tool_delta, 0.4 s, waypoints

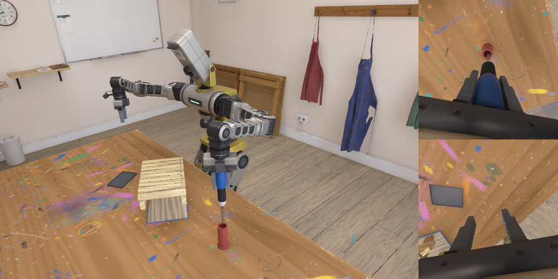R -520 585 1605, 0 100 0, 0 0 100, 46. L 7 594 893, 0 100 -1, 100 0 -4, 36. Base. Camera 868, -3 42 91, 100 6 0

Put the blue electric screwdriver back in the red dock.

R500500500 L498498550500500500490 B500500500
